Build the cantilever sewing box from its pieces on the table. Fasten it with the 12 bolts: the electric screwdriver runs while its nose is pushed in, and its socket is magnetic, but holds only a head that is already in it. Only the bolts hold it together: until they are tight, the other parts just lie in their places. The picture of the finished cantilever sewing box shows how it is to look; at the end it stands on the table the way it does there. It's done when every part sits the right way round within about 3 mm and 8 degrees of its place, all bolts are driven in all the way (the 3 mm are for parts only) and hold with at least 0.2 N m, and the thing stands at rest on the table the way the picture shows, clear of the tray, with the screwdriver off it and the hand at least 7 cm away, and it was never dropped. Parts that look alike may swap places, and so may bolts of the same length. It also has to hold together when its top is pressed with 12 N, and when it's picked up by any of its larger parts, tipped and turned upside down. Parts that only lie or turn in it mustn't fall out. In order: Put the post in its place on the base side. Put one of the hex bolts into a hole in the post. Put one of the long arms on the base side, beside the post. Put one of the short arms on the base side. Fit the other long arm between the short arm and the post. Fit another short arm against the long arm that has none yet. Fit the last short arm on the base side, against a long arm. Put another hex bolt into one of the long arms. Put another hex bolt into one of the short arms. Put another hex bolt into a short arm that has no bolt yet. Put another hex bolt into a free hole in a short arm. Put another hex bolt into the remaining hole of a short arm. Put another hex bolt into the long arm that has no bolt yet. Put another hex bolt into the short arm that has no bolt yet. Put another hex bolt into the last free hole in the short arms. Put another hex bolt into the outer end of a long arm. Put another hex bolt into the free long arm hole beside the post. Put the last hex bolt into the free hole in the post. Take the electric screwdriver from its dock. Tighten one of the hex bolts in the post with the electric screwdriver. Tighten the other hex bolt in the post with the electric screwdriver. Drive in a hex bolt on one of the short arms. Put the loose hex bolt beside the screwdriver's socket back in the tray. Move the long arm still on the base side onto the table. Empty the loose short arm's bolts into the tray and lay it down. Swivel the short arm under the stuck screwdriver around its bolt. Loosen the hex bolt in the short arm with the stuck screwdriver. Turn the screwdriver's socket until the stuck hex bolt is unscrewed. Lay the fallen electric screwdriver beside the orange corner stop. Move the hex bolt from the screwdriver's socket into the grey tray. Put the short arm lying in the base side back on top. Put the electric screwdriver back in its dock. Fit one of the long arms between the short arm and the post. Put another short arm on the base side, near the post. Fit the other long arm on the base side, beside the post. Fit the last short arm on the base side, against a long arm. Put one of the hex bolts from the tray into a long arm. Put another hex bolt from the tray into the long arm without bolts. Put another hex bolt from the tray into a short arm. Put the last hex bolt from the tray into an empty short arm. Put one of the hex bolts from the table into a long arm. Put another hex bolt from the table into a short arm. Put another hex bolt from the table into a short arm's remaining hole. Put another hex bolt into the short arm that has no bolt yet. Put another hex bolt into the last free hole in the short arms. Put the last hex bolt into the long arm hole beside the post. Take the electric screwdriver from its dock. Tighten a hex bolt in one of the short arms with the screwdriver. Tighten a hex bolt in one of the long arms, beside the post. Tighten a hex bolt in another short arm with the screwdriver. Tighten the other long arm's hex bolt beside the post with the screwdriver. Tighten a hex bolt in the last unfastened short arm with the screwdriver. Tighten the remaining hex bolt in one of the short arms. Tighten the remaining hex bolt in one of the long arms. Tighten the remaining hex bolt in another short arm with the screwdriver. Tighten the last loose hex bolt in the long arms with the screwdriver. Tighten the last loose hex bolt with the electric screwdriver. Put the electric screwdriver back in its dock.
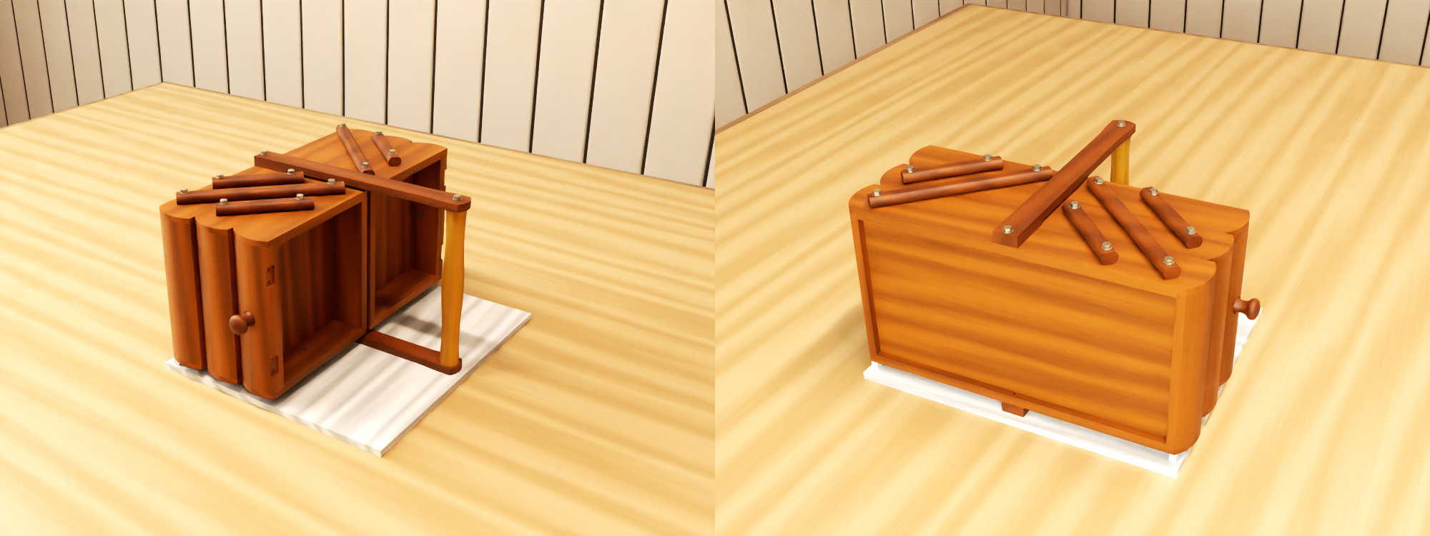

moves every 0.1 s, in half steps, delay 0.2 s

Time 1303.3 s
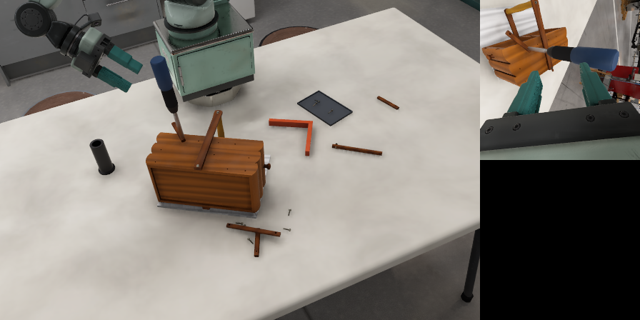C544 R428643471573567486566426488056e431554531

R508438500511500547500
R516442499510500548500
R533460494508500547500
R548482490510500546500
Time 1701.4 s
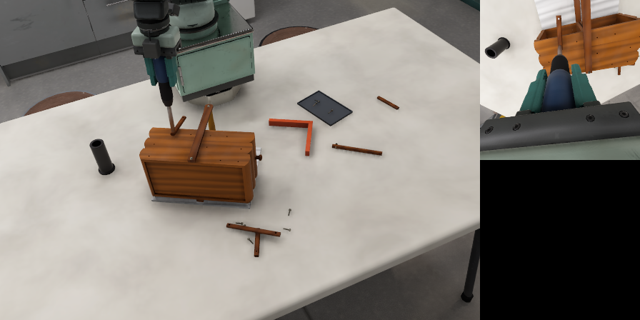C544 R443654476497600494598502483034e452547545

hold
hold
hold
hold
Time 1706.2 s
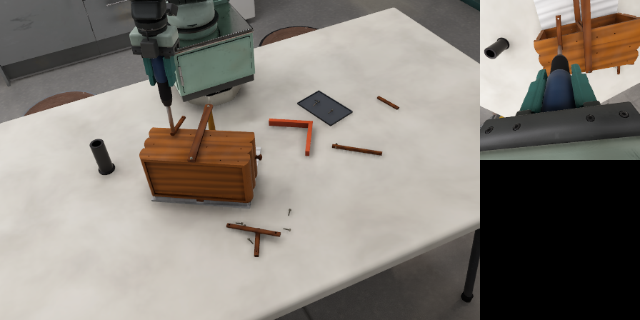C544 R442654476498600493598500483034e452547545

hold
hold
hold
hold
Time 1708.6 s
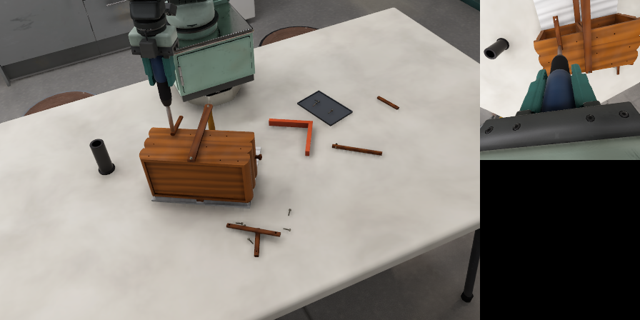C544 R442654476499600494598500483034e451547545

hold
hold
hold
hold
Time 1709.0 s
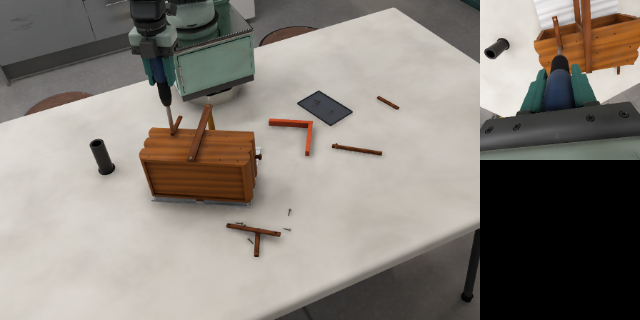C544 R442654476499600494598500483034e451547545

hold
R498512504
hold
R500512503
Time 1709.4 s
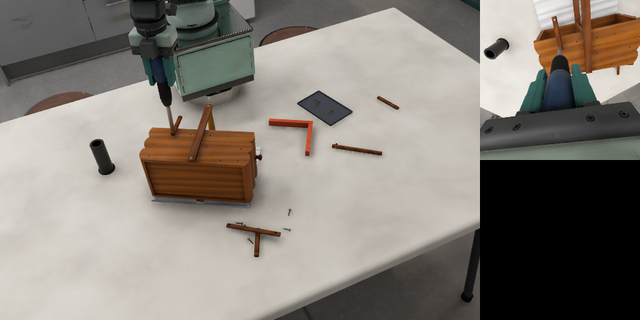C544 R442654476499600494598500483034e451547545

hold
hold
hold
hold
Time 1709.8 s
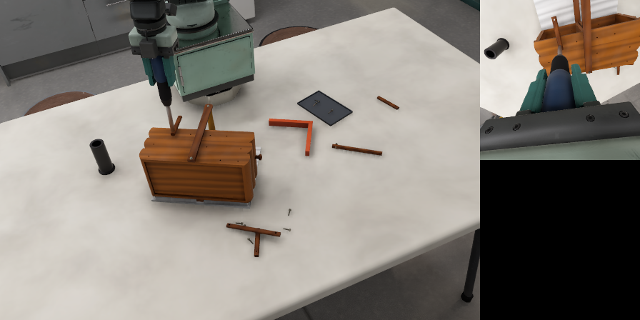C544 R442654476499600494598500483034e451547545

hold
hold
hold
hold
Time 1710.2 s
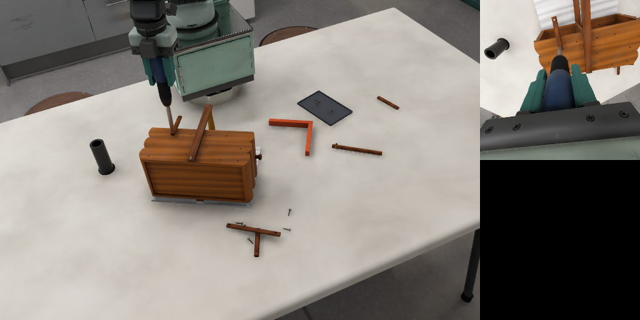C544 R442654476499600494599500483034e451547545

hold
hold
hold
hold
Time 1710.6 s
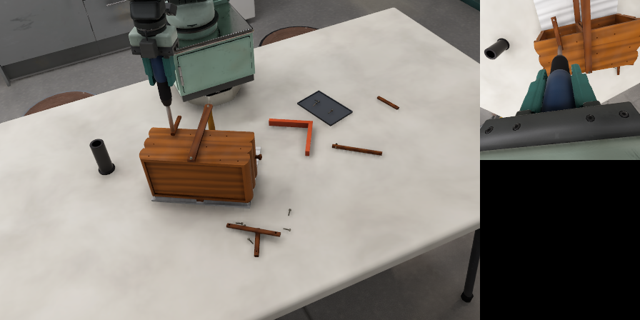C544 R442654476499600494599500483034e451547545

hold
hold
hold
R500514503
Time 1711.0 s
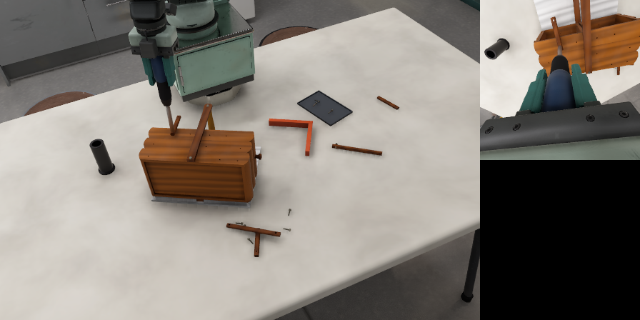C544 R442654476499600494598500483034e452547545

R500512503
hold
hold
hold
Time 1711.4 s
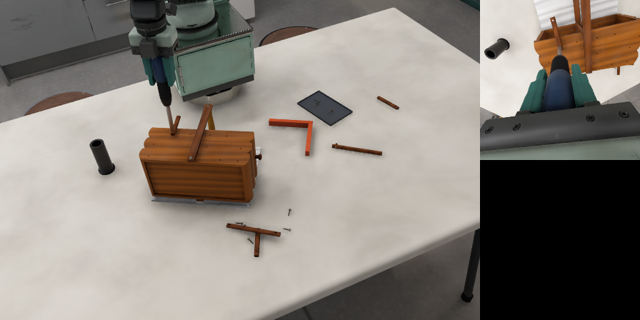C544 R442654476499600494599500483034e451547545

R497512503
hold
hold
R500500500500500500500
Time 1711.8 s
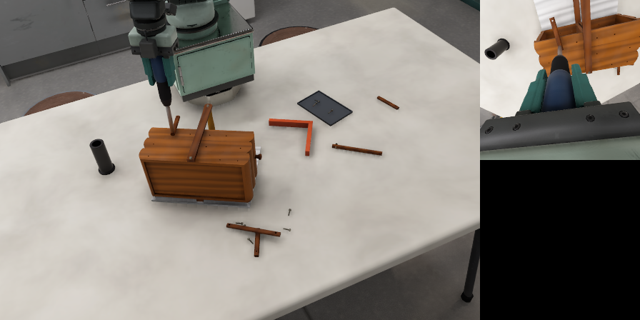C544 R442654476499600494599500483034e451547545

hold
hold
hold
hold
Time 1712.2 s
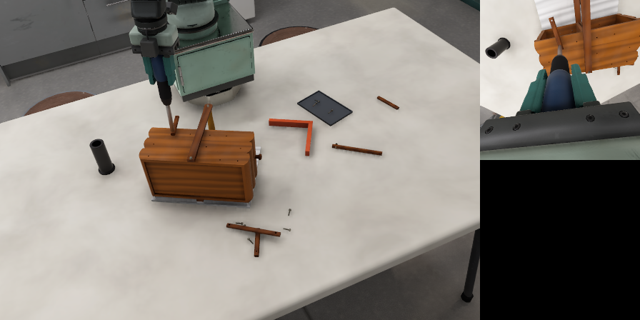C544 R442653476498600494599501483034e452547545

R499502501
hold
hold
hold
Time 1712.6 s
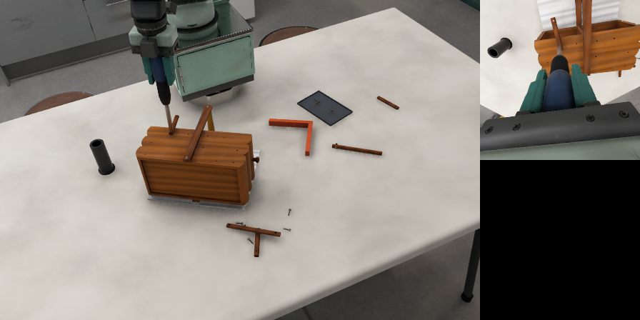C544 R442653476497600497599503484034e452547544

hold
R506506497
hold
hold
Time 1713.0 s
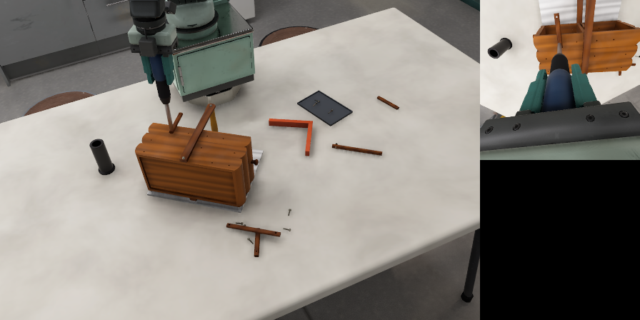C544 R442653477496600495599503483034e452546545

hold
hold
hold
hold
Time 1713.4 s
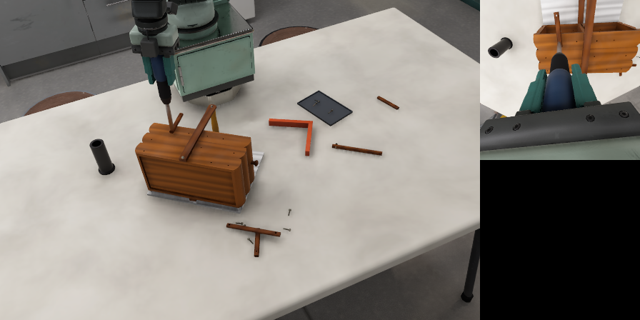C544 R442653476496600496599503483035e452547545

hold
hold
hold
hold
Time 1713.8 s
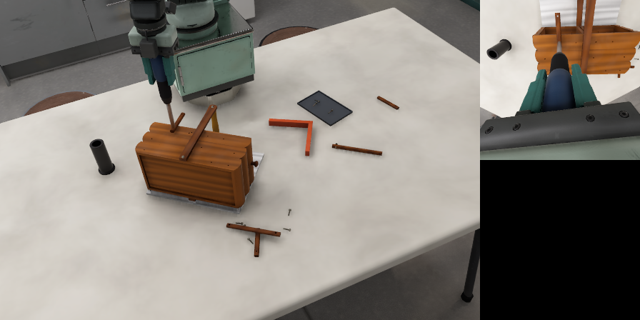C544 R442653476501600496599499484034e451547544

hold
hold
hold
hold
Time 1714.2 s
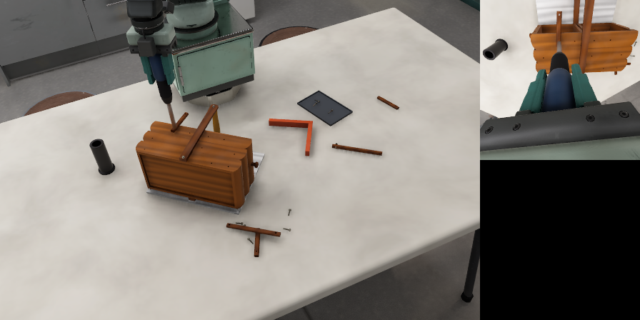C544 R442653476501600493599498483035e451546546

hold
hold
hold
hold
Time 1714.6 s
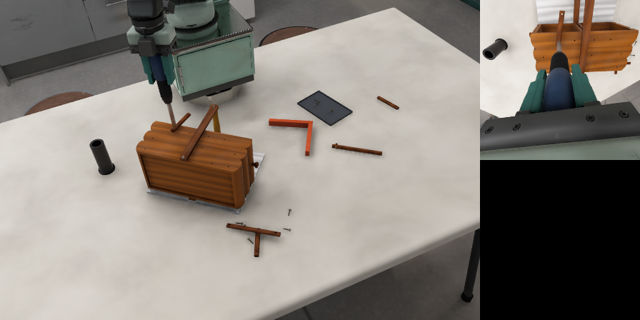C544 R442653477501600493599498483035e451546546

hold
hold
hold
hold
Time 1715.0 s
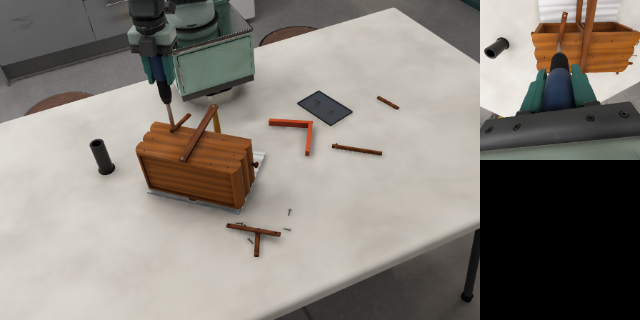C544 R442653477497600494599502483034e452546546

hold
R503502500494500500500
R504502499497502503500
R506502497497502506500
